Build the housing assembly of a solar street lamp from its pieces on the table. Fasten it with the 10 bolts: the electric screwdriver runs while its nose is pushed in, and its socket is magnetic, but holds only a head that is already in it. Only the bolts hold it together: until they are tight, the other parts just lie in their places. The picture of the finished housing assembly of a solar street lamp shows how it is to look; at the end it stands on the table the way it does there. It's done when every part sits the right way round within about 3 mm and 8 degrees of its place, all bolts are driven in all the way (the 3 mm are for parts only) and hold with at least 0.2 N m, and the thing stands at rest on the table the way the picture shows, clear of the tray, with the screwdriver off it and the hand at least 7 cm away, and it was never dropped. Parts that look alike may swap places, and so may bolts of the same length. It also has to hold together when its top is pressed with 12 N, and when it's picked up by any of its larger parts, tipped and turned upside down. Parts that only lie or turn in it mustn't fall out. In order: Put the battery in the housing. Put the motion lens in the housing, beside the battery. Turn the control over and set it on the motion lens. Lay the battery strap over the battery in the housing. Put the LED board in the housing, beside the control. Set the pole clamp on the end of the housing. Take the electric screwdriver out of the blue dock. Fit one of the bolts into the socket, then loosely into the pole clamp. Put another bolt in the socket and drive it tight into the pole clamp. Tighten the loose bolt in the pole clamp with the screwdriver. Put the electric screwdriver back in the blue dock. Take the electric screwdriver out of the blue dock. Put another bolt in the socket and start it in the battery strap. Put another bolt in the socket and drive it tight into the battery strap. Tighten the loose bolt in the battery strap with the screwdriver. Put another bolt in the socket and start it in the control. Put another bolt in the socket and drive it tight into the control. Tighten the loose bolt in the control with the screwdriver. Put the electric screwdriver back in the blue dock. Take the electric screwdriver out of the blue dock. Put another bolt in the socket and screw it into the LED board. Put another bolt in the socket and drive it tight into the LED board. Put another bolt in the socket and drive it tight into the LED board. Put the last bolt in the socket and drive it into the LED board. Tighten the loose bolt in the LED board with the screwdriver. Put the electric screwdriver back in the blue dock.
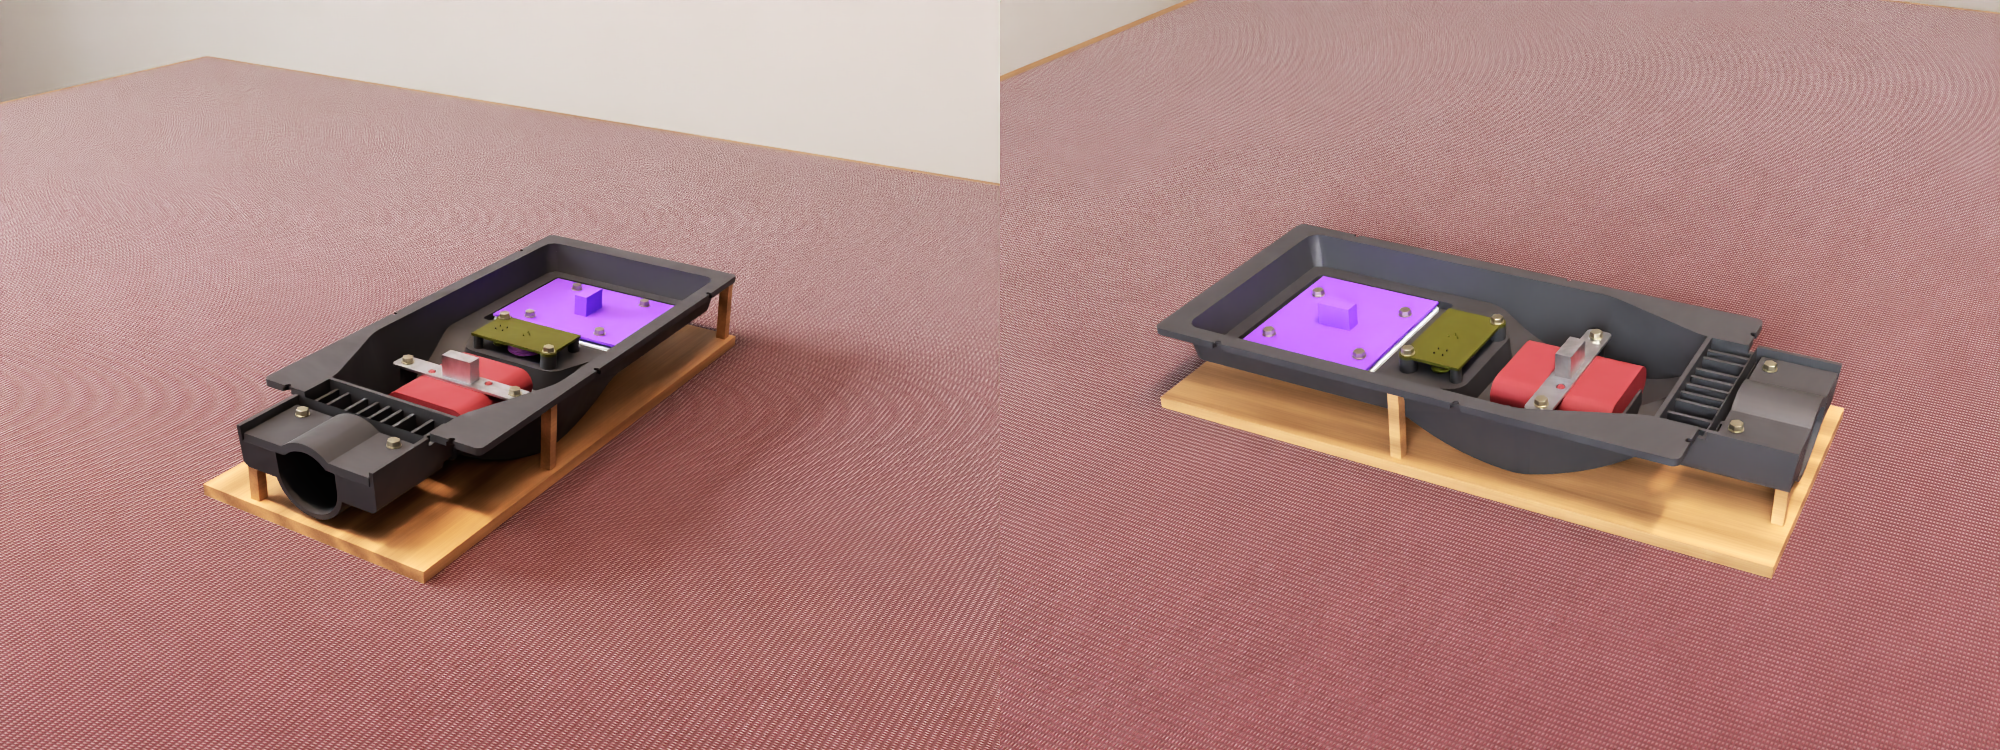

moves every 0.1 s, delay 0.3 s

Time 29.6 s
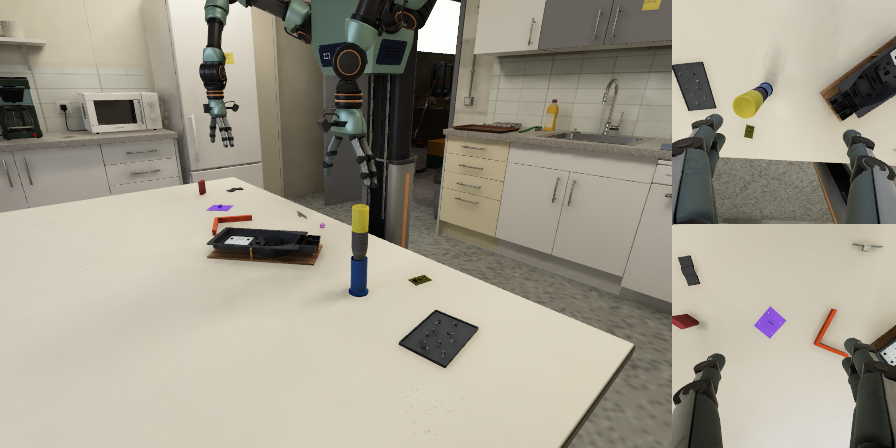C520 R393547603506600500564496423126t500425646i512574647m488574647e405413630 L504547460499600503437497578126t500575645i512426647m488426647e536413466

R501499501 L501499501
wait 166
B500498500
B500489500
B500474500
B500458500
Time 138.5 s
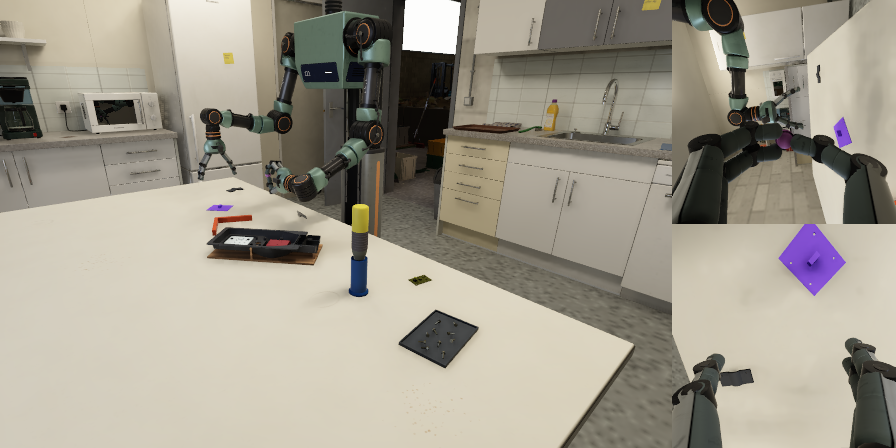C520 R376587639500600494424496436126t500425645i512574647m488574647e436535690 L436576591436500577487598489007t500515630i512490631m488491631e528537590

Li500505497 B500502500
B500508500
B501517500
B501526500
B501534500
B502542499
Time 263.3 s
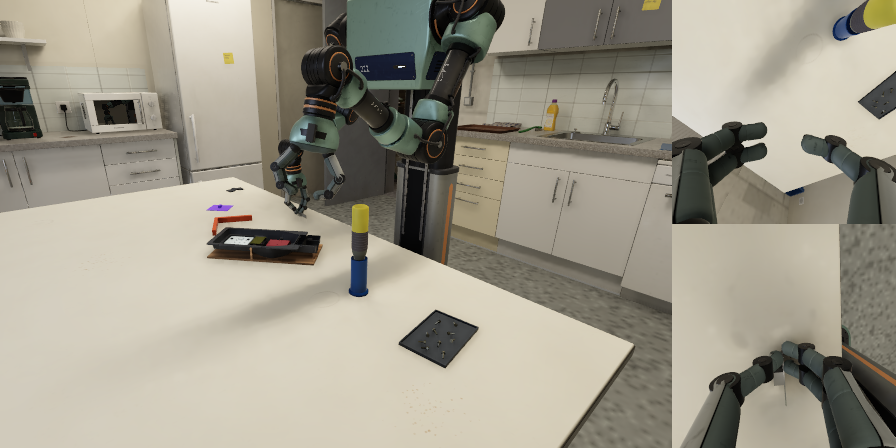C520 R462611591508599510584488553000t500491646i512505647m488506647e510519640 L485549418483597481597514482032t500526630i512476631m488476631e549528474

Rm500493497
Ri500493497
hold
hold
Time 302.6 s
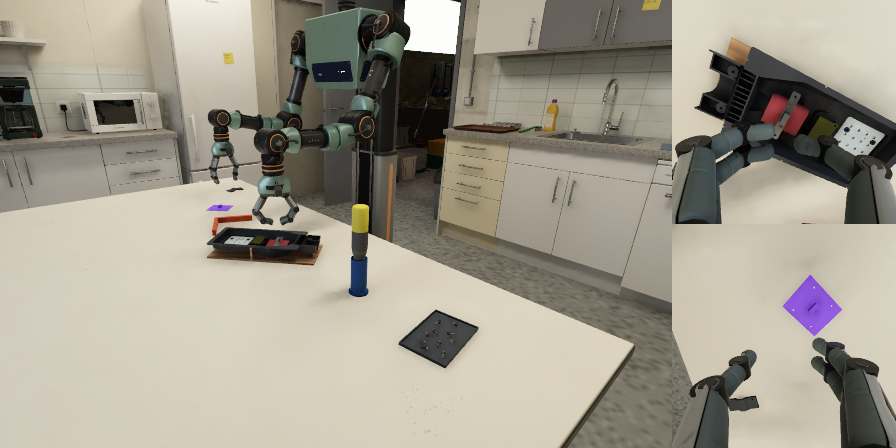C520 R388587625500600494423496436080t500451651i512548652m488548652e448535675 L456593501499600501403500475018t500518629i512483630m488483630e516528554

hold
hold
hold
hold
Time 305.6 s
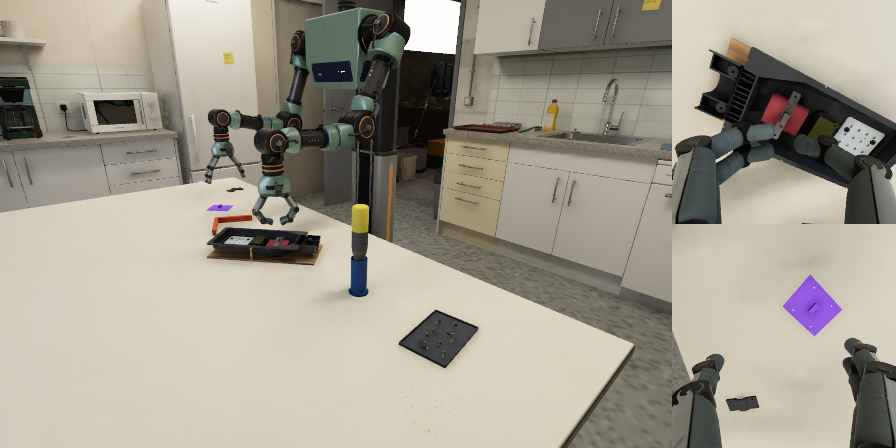C520 R388587625500600494423496436126t500425645i512573646m488574647e448535675 L456593501499600501403500475018t500518629i512483630m488483630e516528554

R497507487500518500500t500506500i500488500m500489500
R498507486500519500500t500506500i500488500m500489500
R498507486500519500500t500506500i500489499m500489500
R498507486500519501500t500507499i500488493m500489496
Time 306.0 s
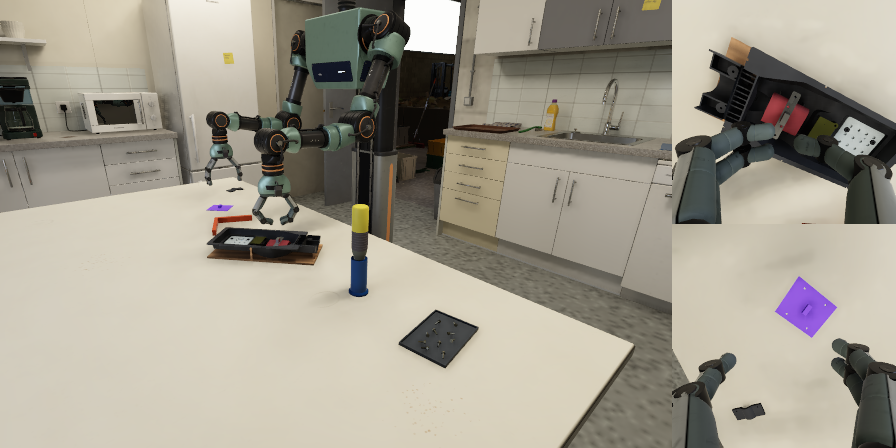C520 R387589622500600494416497445106t500438646i512560647m488561647e448535671 L456593501499600501403500475018t500518629i512483630m488483630e516528554

R498508486500519500500t500508499i500488488m500489492
R498507486500519500500t500508500i500488486m500487486
R498508486500519500500t500509496i500489490m500488487
R498509485499520501500t500509492i500489495m500489492
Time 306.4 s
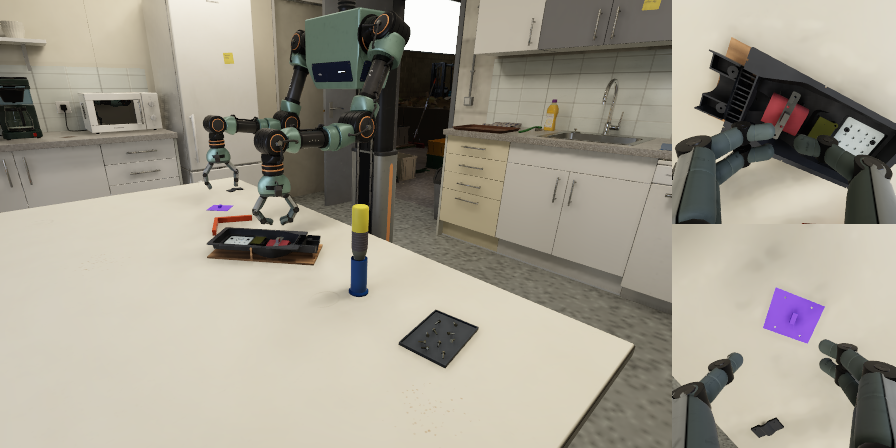C520 R385593615499600495404497473081t500447646i512543645m488545646e447534665 L456593501499600501403500475018t500518629i512483630m488483630e516528554

R498516489500516501500t500509489i500490499m500490497
R499525494500510500500t500512488i500495500m500489499
R500527498500504500500t500510492i500495500m500494500
R500521500t500508496i500495500m500495500
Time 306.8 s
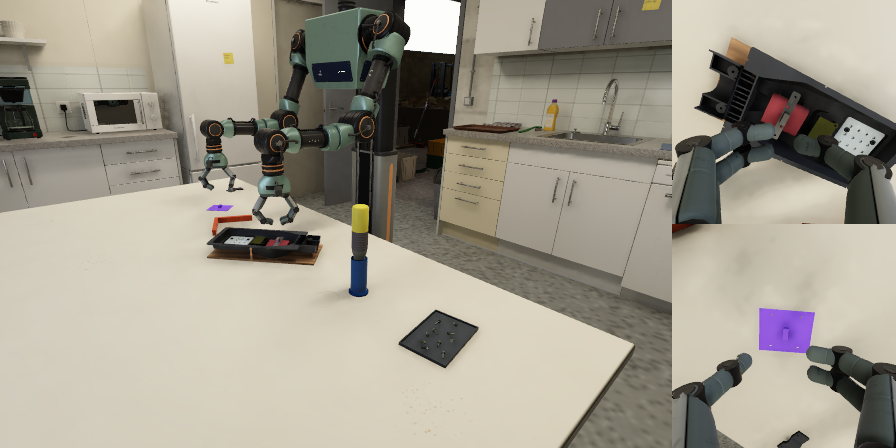C520 R384597609497600495400497500053t500458642i512528631m488529631e445533660 L456593501499600501403500475018t500518629i512483630m488483630e516528554

R501512501t500506499m500497500
Rt500505500
Rt500508500
Rt500506500
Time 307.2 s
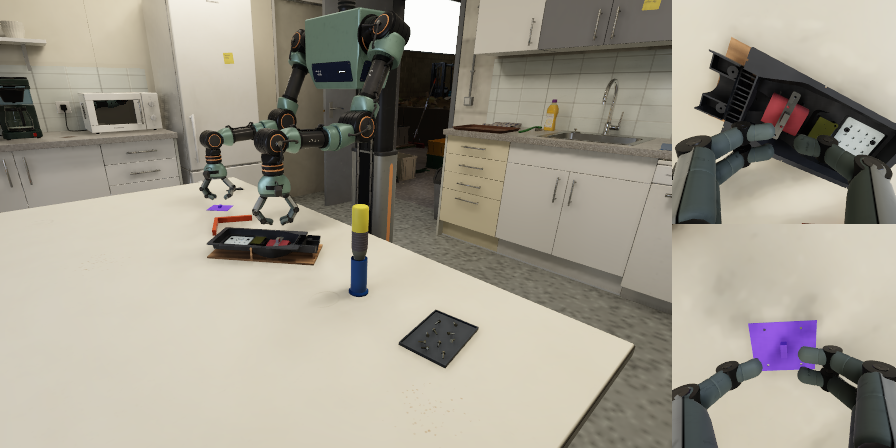C520 R383607607497600496400497509033t500471630i512521631m488520631e444531657 L455593501499600501403500475018t500518629i512483630m488483630e516528554

Rt500502500
Rt500501499i500498499m500498499
Rt500502500i500500499m500500499
Rt500502500m500501500
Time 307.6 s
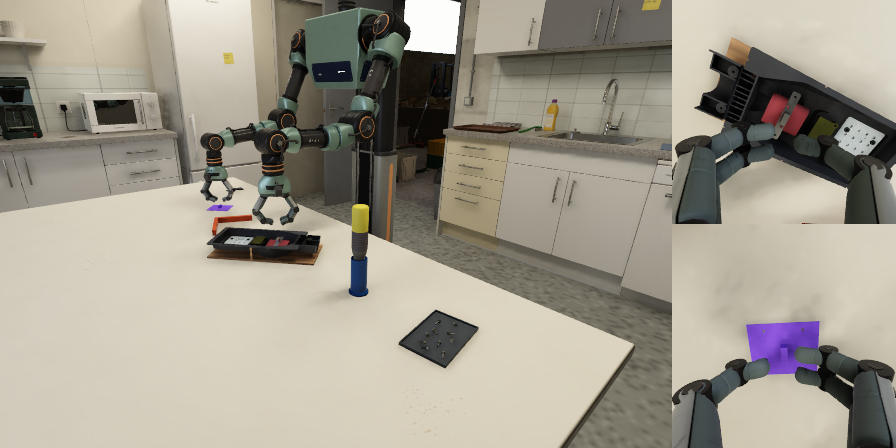C520 R383608607497600496400497509022t500479630i512518631m488518631e444531657 L456593501499600501403500475018t500518629i512483630m488483630e517528554

Ri500501500m500501500
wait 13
R501501500
R501508501
R501515501499501501500
R500516501
R501512501
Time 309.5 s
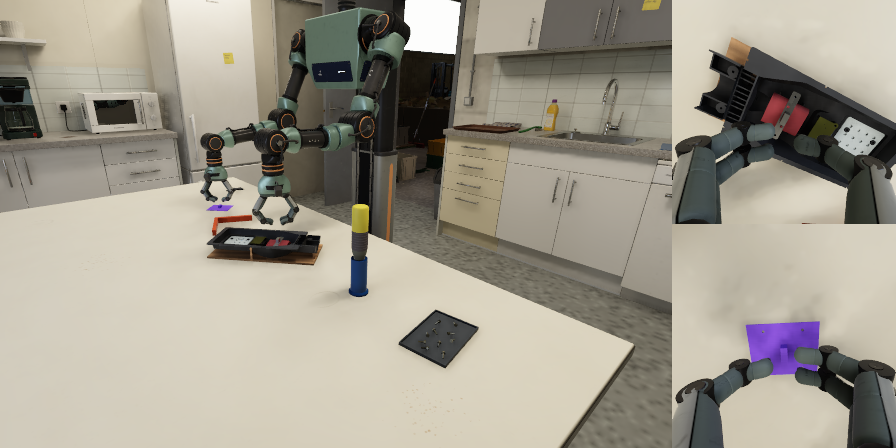C520 R383609607497600496400497509020t500481630i512518630m488518630e444531657 L456593501499600501403500475018t500518629i512483630m488483630e516528554

hold
R501501501
Rt500501500
Rt500505500i500496501m500496501
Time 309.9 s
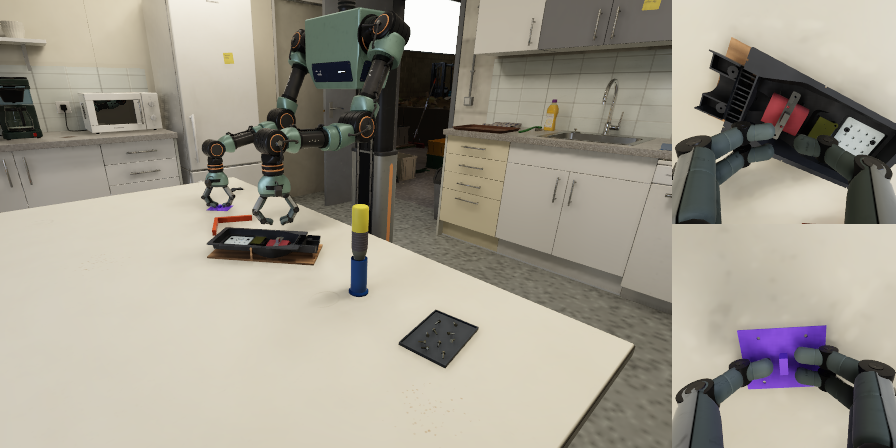C520 R383615607496600495401496510020t500481630i512518630m488518630e443531656 L456593501499600501403500475018t500518629i512483630m488483630e516528554

hold
Rt500504500i500495500m500495500
Rt500503500i500495500m500495500
Rt500503500i500495500m500495500
Rt500503500i500495500m500495500
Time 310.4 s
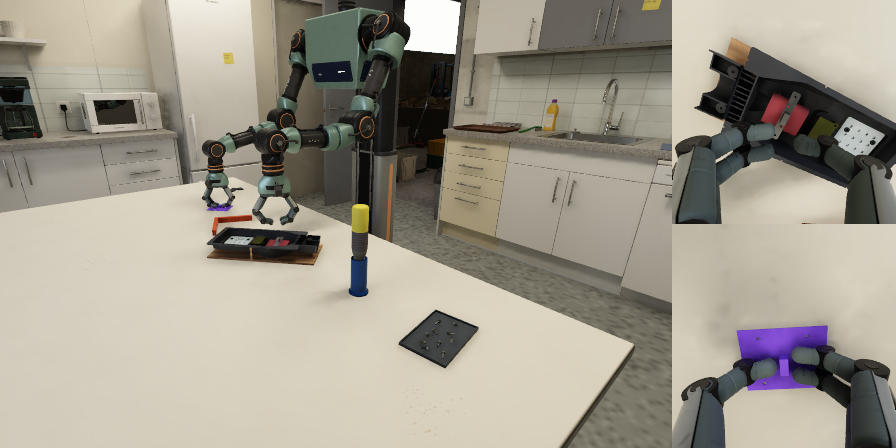C520 R383615607496600495401496510013t500485630i512515631m488515631e443531656 L456593501499600501403500475018t500518629i512483630m488483630e516528554

Rt500504500i500495500m500495500
Rt500500499i500499499m500499499
Rt500501498i500498498m500498498
Rt500503496i500497497m500497497
Rt500505497i500496498
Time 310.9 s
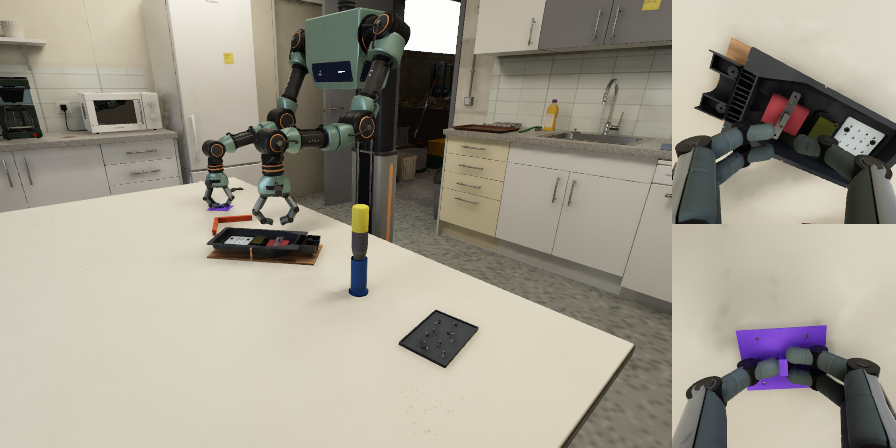C520 R383615607496600495401496510005t500488630i512510631m488510631e443531656 L456593501499600501403500475018t500518629i512483630m488483630e516528554

hold
Rm500497499
Rm500496499
hold
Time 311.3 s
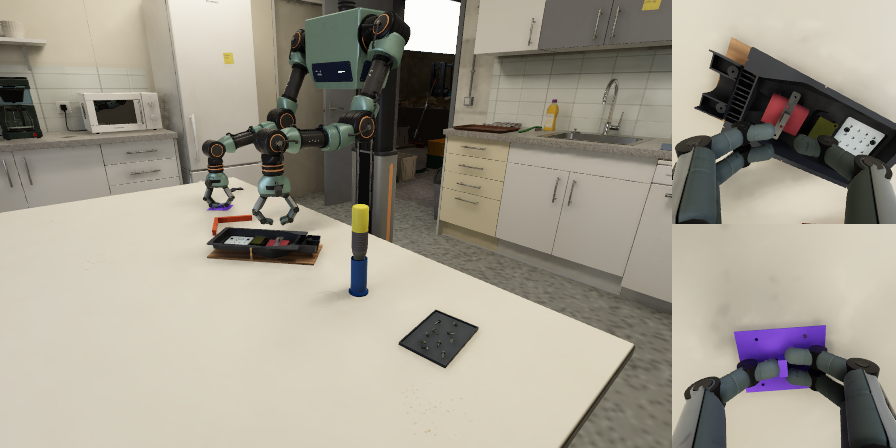C520 R383615607496600495401496510003t500488629i512509630m488509630e443531656 L456593501499600501403500475018t500518629i512483630m488483630e516528554

Ri500496498
hold
hold
Rm500496498
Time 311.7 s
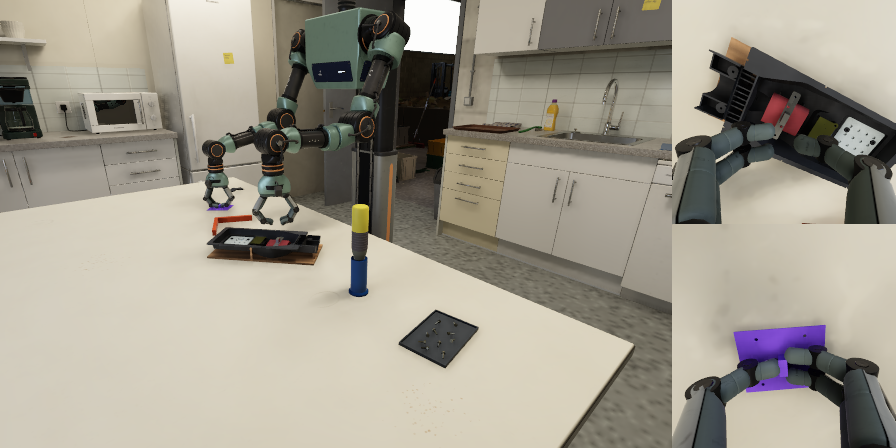C520 R383615607496600495401496510003t500489629i512509630m488509630e443531656 L456593501499600501403500475018t500518629i512483630m488483630e516528554

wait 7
L501498501
R500493501 L501489501499500501500
R500485501 L502477501497500503500
R500473501 L503466501496500505500
R501463501500499500500 L503458501496500505500
R501456499500496500500 L502454501495500506500
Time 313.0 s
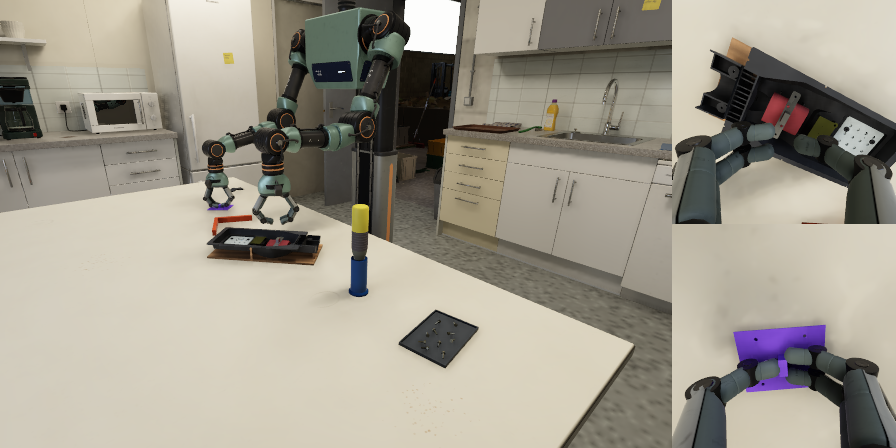C520 R383615607496600495401496510003t500488629i512509630m488509630e443531656 L456592501499600501403500475018t500518629i512483630m488483630e517528554

R501456498500491499500 L501451501495500506500
R499471496500486499500 L501452502495500506500
R498487493500483500500 L500452501495500506500
R498497491500481500500 L500457501496500505500
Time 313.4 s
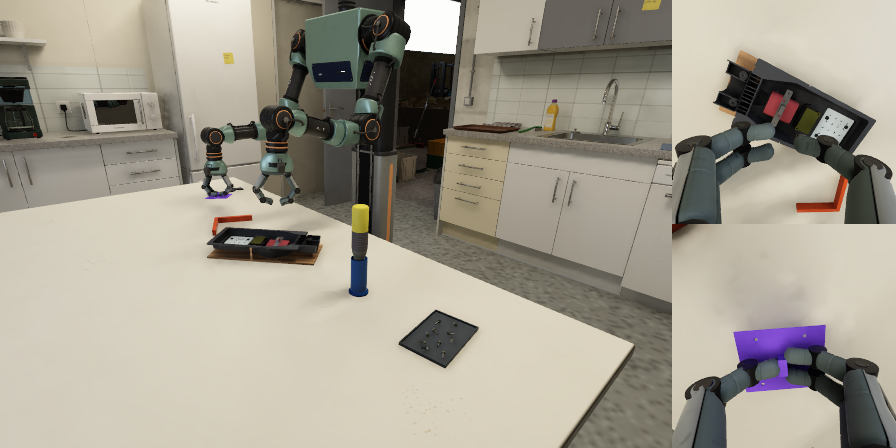C520 R383600607495600495400496508003t500488629i512509630m488509630e445532658 L456575501491599494403490476018t500518629i512483630m488483630e521530556

R498498491500480500500 L501464501497500504500
R497499492500480500500 L501473501497500503500
R498499492500480500500 L501481501498500503500
R499499492500479500500 L500490502
